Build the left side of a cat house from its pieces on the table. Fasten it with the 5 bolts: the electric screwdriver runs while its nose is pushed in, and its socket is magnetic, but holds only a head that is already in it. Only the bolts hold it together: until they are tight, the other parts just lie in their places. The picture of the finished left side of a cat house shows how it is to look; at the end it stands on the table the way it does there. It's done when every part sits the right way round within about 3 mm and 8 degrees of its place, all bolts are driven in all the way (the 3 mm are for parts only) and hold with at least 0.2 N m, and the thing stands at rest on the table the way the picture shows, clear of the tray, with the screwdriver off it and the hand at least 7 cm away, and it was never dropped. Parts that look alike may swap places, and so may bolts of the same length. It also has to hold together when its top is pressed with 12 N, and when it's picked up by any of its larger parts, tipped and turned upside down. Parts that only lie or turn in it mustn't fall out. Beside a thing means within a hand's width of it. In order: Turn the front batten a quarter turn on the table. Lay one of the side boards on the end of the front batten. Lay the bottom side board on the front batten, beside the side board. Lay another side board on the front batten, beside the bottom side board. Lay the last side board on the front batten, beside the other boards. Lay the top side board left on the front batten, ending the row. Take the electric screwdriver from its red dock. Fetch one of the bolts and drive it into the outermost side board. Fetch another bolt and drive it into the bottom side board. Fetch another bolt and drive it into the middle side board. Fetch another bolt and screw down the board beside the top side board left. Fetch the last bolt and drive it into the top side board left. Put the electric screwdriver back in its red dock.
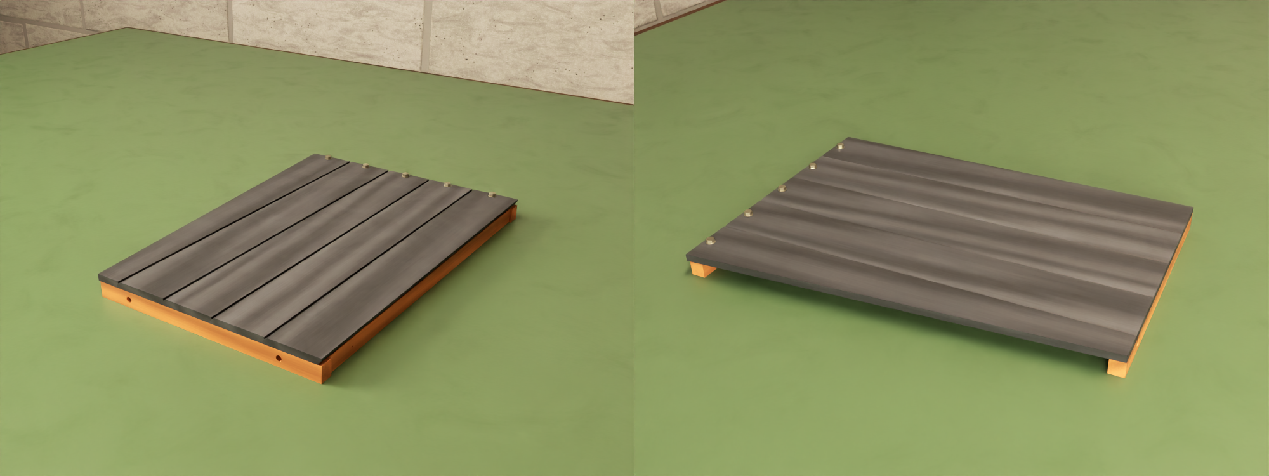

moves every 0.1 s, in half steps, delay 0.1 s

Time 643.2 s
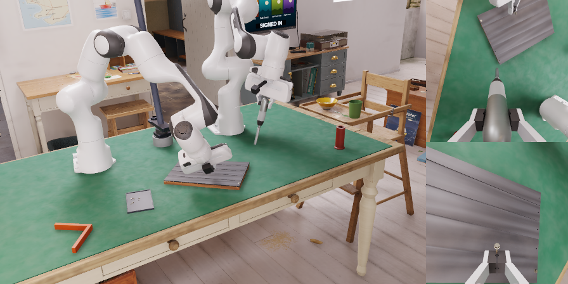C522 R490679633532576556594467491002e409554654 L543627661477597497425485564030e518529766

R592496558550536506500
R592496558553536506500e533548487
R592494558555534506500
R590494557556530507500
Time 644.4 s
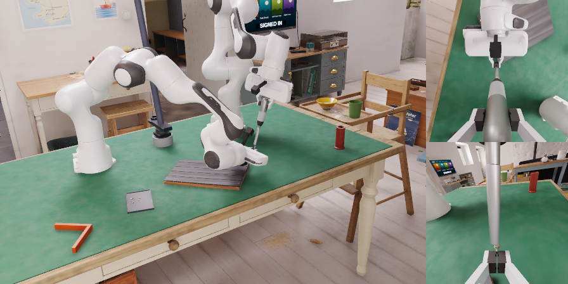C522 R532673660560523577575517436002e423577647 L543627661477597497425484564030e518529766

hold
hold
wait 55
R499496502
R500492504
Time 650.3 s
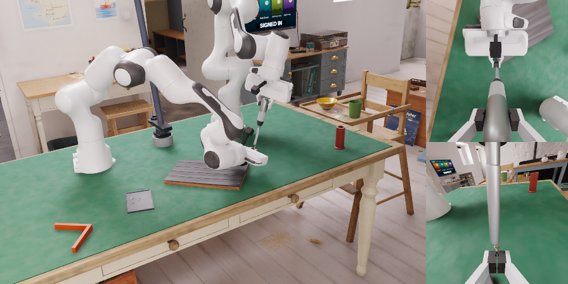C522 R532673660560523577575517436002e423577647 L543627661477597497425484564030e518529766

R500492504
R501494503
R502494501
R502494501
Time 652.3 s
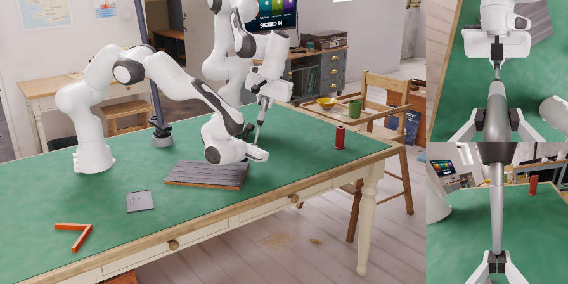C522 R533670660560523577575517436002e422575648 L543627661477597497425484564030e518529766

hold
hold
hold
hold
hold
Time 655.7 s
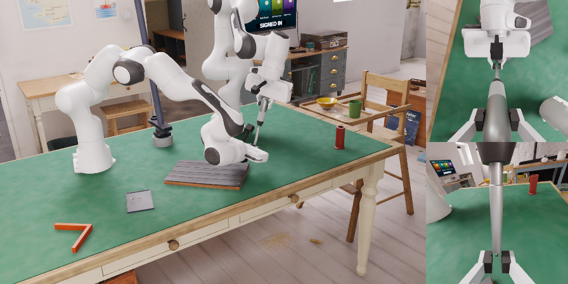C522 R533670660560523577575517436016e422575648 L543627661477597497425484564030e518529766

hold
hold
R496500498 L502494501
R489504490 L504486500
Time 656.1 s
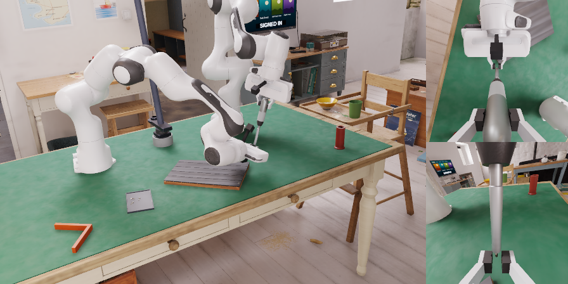C522 R533670660560523577575517436012e422575647 L543627661477597497425484564030e518529766

R476506480498504504500 L503482495
R462508473497512507500 L494488486499502497500
R447508468492522512500e474450512 L478500472501504494500
R430514457486530520500 L464512456500506491500
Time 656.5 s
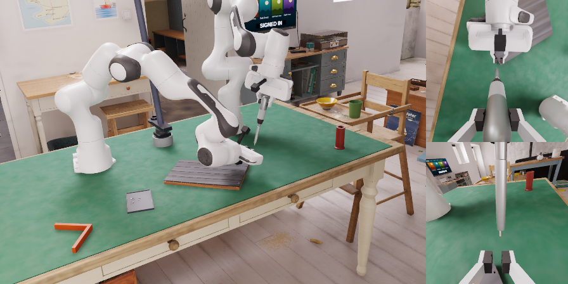C522 R526672656564527572570518431012e420572647 L542625659478597497425485565030e518529766

R419516447483536525500 L453520442501508489500
R411516440482540527500 L444524433500510487500
R411516441482540527500 L438524426501512485500
R411514441482540527500 L437524423499512484500
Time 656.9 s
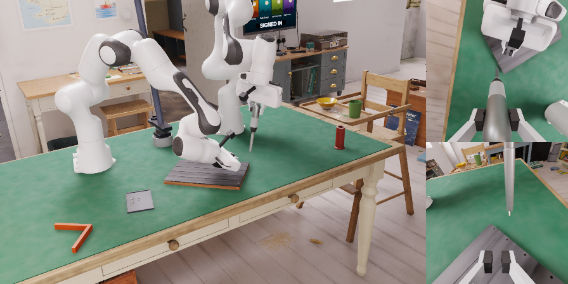C522 R509675645574546549546519413012e412559650 L532629646487599499428491569030e516530756

R410514443482538527500 L439522424499510484500
R409512445482538527500 L440520427500510487500
R417514451484536523500 L450524438499508488500
R431516460488530521500 L465532457500506491500
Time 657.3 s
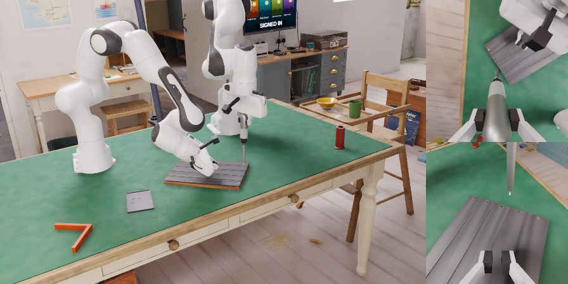C522 R490677633574564520515513402012e405550655 L520634630497600500433498574030e512535741

R454524471493520514500 L483532476
R477534484497508507500 L494526490498502499500e489510481
R492536494498502504500 L498518499
R499526497
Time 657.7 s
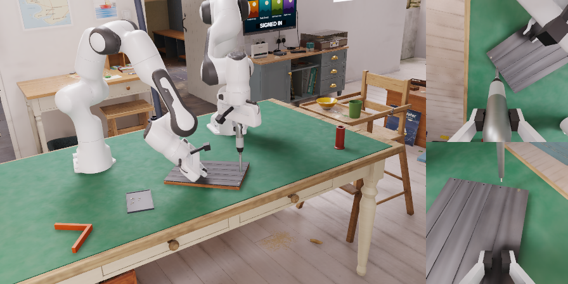C522 R481683628570571508503509400012e404549655 L516640626500600500435500576030e509538734

R503514499
R500508500
R502504501 L500498500
R500504500
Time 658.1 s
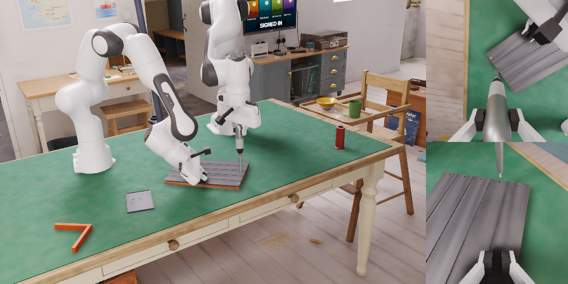C522 R481686627570571508502509400012e406551654 L516641626501600500435501576030e509538733

R500504500
R500504500
hold
R500502500
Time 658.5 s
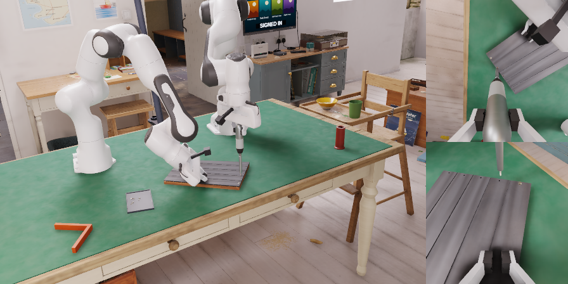C522 R481687627570571508503509400012e407552654 L516641626501600500435501576030e509538733

hold
hold
R500502500
R500504500
hold
hold
R502504501
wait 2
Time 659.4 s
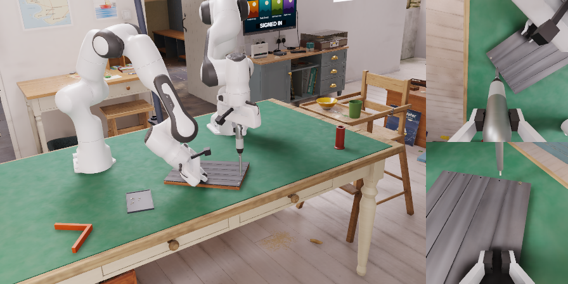C522 R482687627570571508502509400012e407552654 L516641626501600500435501576030e509538733

hold
hold
hold
hold
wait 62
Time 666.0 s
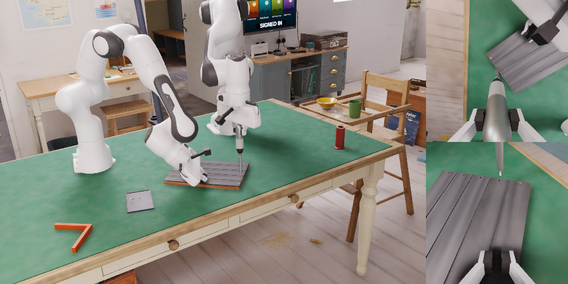C522 R482687627570571508502509400012e407552654 L516641626501600500435501576030e509538733

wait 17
L500500500
L501506503
L503510504
L503510504
L502508501
L500506500
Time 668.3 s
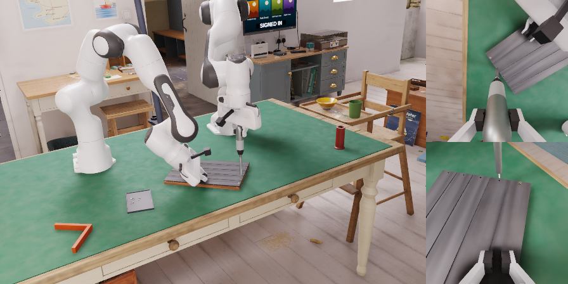C522 R482687627570571508502509400012e407552654 L516643627501600500435501576030e509539733

L500506500
L500504500
L501504503
L499504502
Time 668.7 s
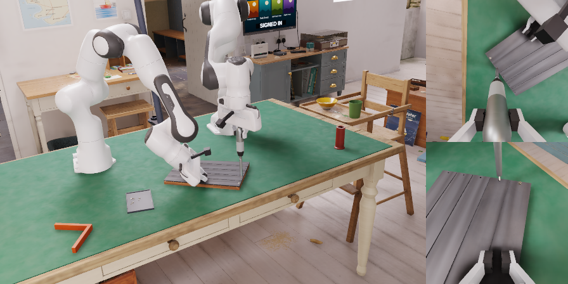C522 R482687627570571508502509400012e407552654 L516644627501600500435501576030e509539732

L500504500
L500502500501500498500
hold
hold
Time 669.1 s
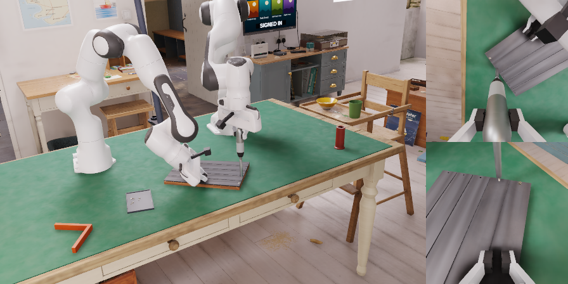C522 R482687627570571508502509400012e407552654 L516645627501600500435501576030e509539732

hold
hold
hold
hold
hold
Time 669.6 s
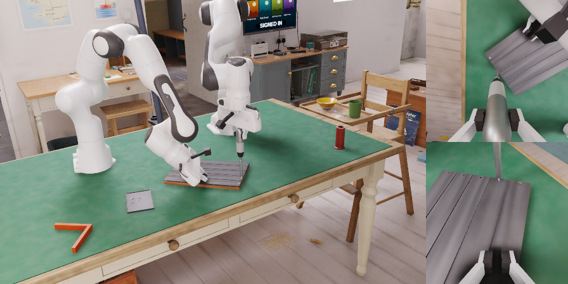C522 R482687627570571508502509400012e407552654 L516645627501600500435501576030e509539732

hold
hold
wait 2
R500506500 L500500500
L500502500
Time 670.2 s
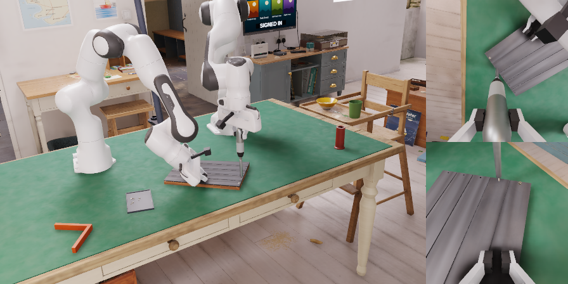C522 R482687627570571508502509400012e407552654 L516645627501600500435501576030e509539732

L500506500
L500508500
L502508501
L502508501
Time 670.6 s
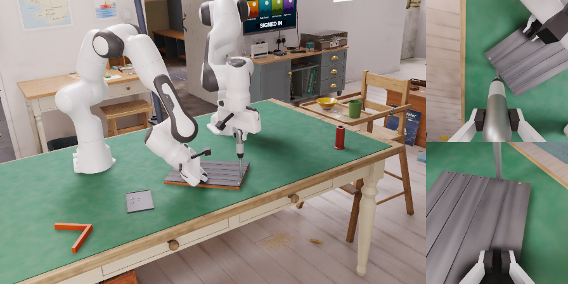C522 R482687627570571508502509400012e407552654 L516646627501600500435501576030e509539732

hold
hold
hold
L501508503
hold
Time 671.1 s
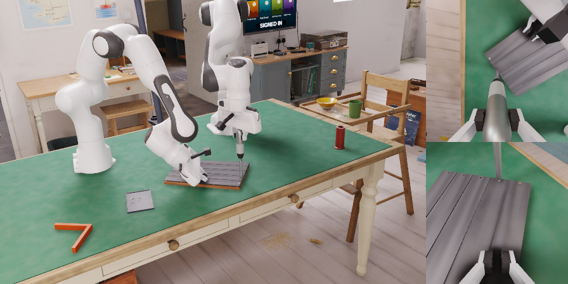C522 R482687627570571508502509400012e407552654 L516646627501600500435500576030e509540731

hold
L500508500
hold
L502510501
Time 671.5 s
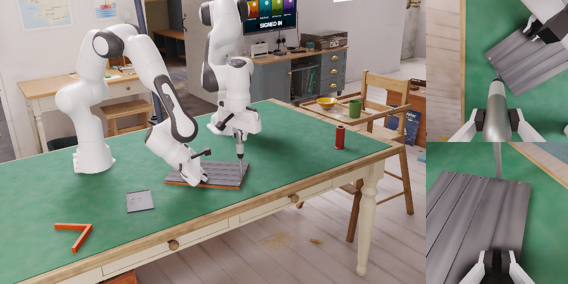C522 R482687627570571508503509400012e407552654 L516647627501600500435500576030e509540731

L501510503
hold
hold
hold
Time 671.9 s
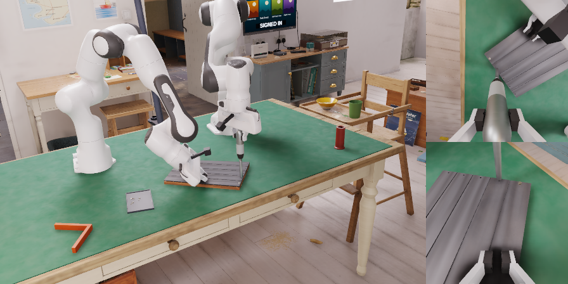C522 R482687627570571508503509400012e407552654 L516647627501600500435501576030e509540731

hold
L501510503
hold
hold
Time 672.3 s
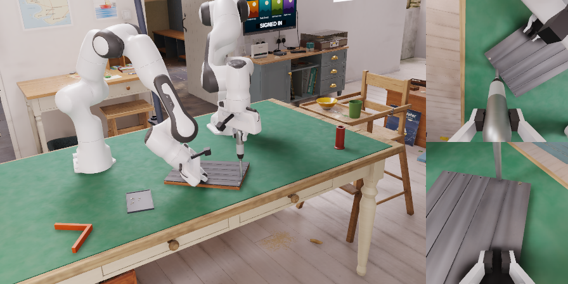C522 R482687627570571508503509400012e407552654 L516647627501600500435501576030e509540731

L502510501
hold
hold
hold
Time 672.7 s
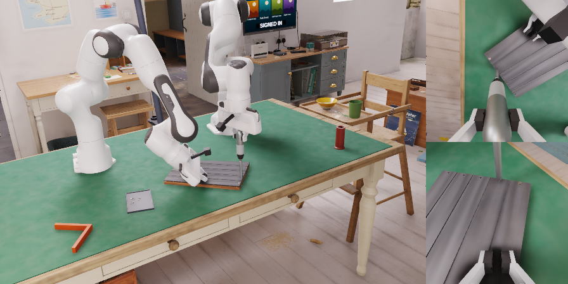C522 R482687627570571508503509400012e407552654 L516647627500600500435500576030e509540731

hold
hold
L501510503
hold
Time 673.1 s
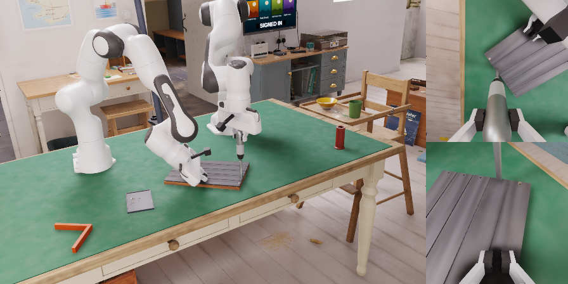C522 R482687627570571508503509400012e407552654 L516647627500600500435500576030e509540731

hold
hold
L502510501
hold
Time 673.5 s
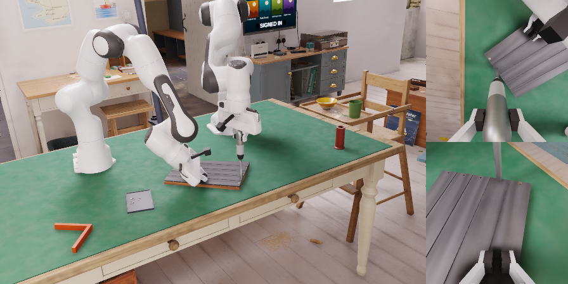C522 R482687627570571508503509400012e407552654 L516648627500600500435501576030e509540731

L501510503
hold
hold
hold
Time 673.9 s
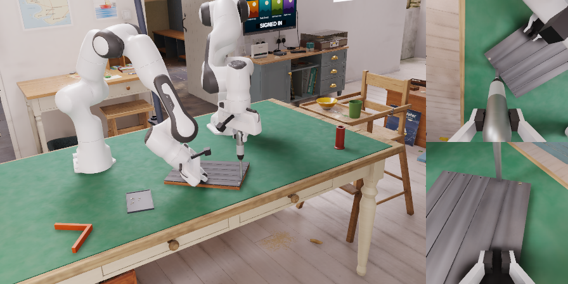C522 R482687627570571508503509400012e407552654 L516648627501600500435501576030e509540731

hold
hold
hold
hold
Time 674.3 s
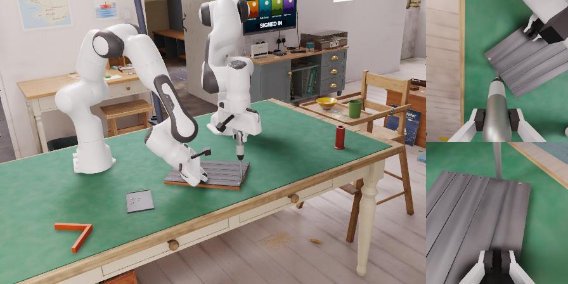C522 R482687627570571508503509400012e407552654 L516648627500600500435501576030e509540731

hold
hold
hold
hold
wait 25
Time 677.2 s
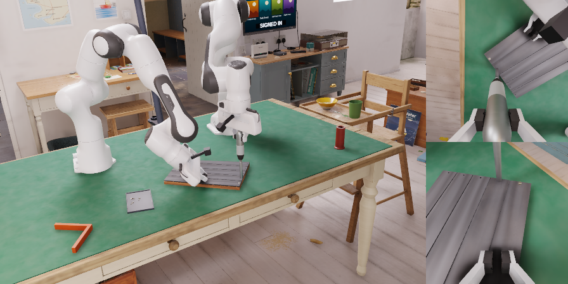C522 R482687627570571508503509400012e407552654 L516648627501600500435501576030e509540731

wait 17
L499504502
L499498502
L499492502
L501488503
L502476501
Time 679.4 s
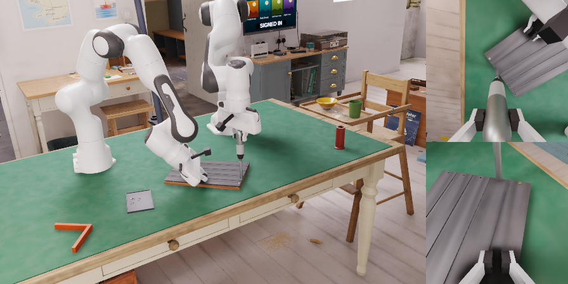C522 R482687627570571508503509400012e407552654 L516647627501600499435501576030e509540731

L501466498
L499458497
R500504500 L497450501
R500498500 L498450499
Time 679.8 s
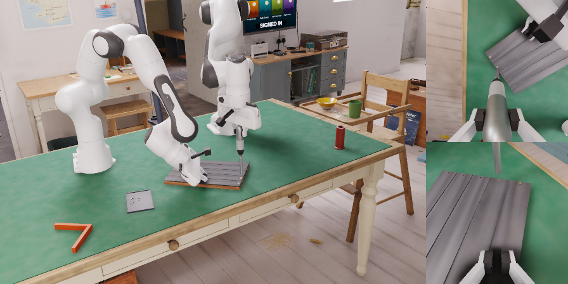C522 R482687627570571508503509400012e407552654 L516642627501600500435501576030e509538734

R500488500 L500462500
R492476494496496503500 L500482500
R480468486490488506500 L500492500
R461476470480476515500 L500498500
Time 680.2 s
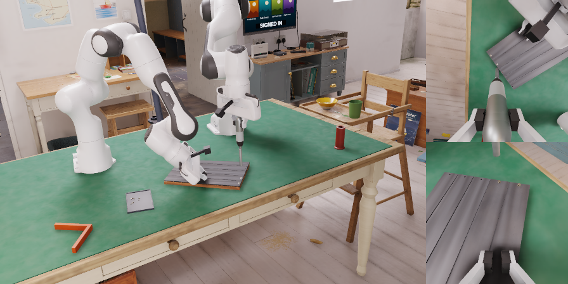C522 R481685627569571508503508400012e405551654 L516634627501600500435501576030e510536737

R440492458470464521500
R424502446464456525500
R417504442463452526500
R416504444465448527500
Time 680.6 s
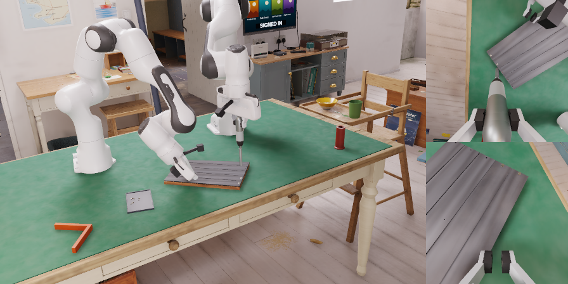C522 R469682619557582508528490404012e401547655 L516634627501600500435501576030e510537737

R412504447466446528500
R411504450471446528500
R409504454474444530500e488490507
R406504464477444529500
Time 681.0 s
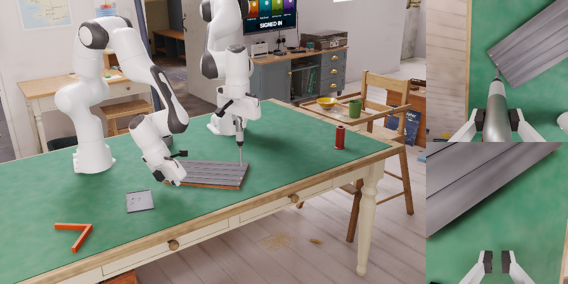C522 R451683607537593506565479427012e397544654 L516634627501600500435501576030e510537737

R406506474482442529500
R405508481484442528500
R407508482486442529500
R420514486490452524500
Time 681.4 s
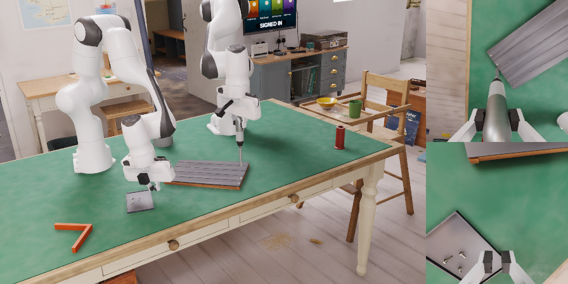C522 R431684601515599504593488465012e394542655 L516634627501600500435501576030e510537737

R440522491493466519500
R466528497495480511500
R485528499
R496520500
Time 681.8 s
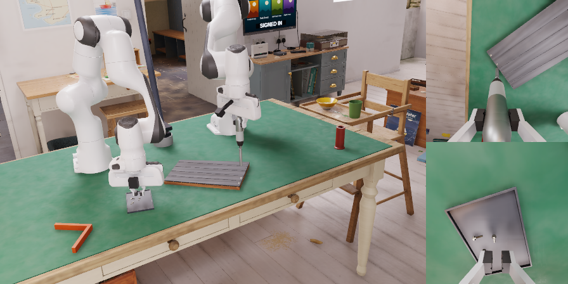C522 R418688599500600501600500493012e395543654 L516634627501600500435501576030e510536737

hold
hold
hold
hold
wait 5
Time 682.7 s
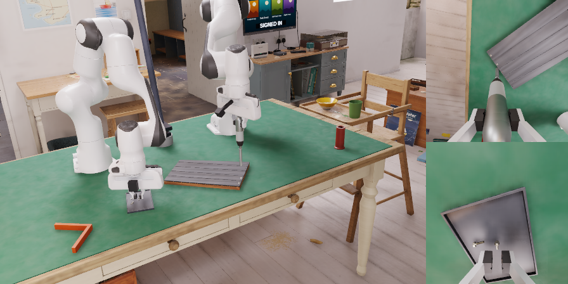C522 R418690599500600500600500493012e396545653 L516634627501600500435501576030e510537737

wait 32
R500502500
R501506498500496500500
R502510496500494500500
R502510496
R501508498
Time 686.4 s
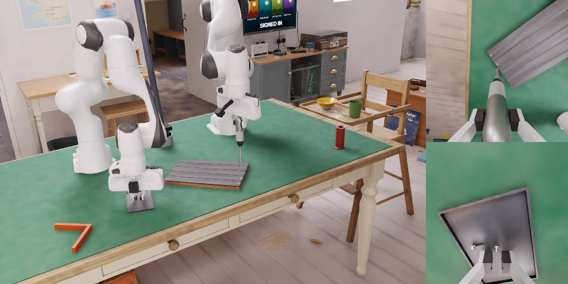C522 R418692598500600500600500496012e397546652 L516634627501600500435501576030e510536737

R500506500
R500504500
hold
R500502500
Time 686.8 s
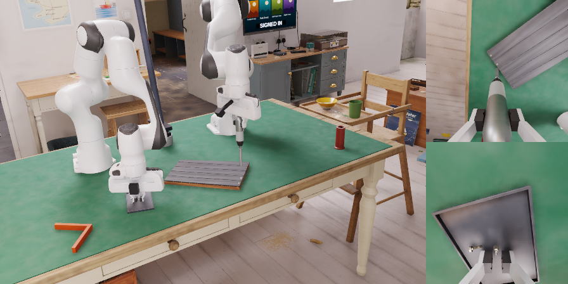C522 R418693598500600500600500495012e398547650 L516634627501600500435501576030e510536737

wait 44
R498500499
hold
hold
hold
R500500500500500500488
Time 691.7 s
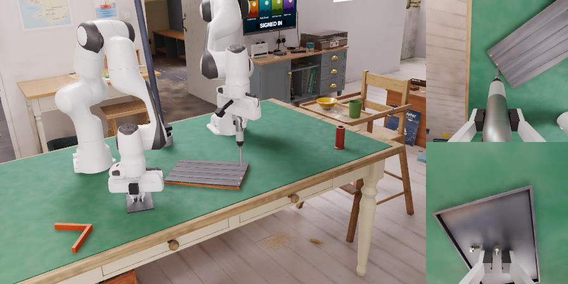C522 R418693598500600500600500495012e398547650 L516634627501600500435501576030e510537737

hold
hold
hold
hold
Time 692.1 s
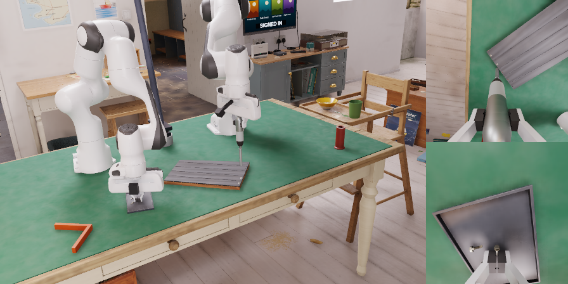C522 R418693598500600500600500495002e398547650 L516634627501600500435501576030e510537737

hold
R500498500
R500494500
R502488501
R502480501
R500474500
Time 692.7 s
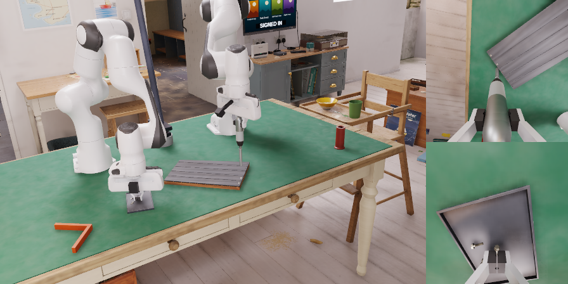C522 R418691598500600500600500495002e397546651 L516634627501600500435501576030e510537737

R499474497
R500482500
hold
R500498500
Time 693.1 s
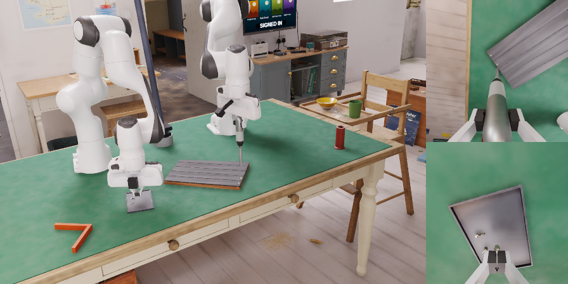C522 R418686598500600500600500495002e394543655 L516634627501600500435501576030e510537737

hold
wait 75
R500498500 L497498501499498502500
R500488500 L490496502499494506500
R505478503503502499500 L479492503498488513500
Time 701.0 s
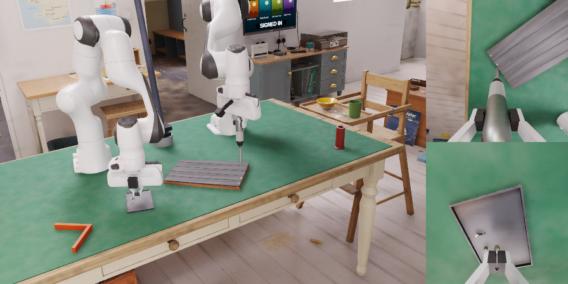C522 R418686598500600500600500495002e394542655 L516634627501600500435501576030e510536737

R516474508509506495500 L458486509499476521500
R532476516517512493500 L441480512499466530500
R554486526528522487500 L430478511496460536500
R574496536542530482500 L431480509495460538500
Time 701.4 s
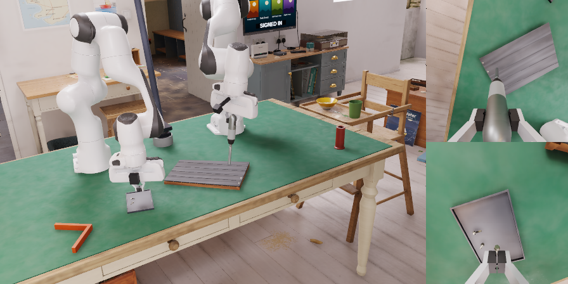C522 R421682600503600506600497491002e390540657 L508631629486599497423491564030e510535740

R586498542551534478500e518516482 L441492507496468531500
R592494540553534477500 L456502503499480521500
R595494542554534480500 L473512500499490511500
R598494541556532480500 L487514498
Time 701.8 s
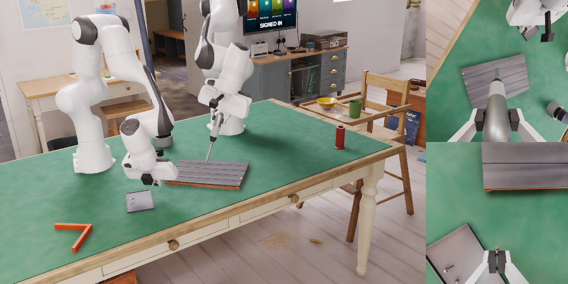C522 R438681608521591535593492466002e393542654 L495630630466594489414474545030e509534744

R597494542559530484500 L494508499499500502500
R594494541560528487500 L498502499
R594496541562528488500
R591496537559526488500
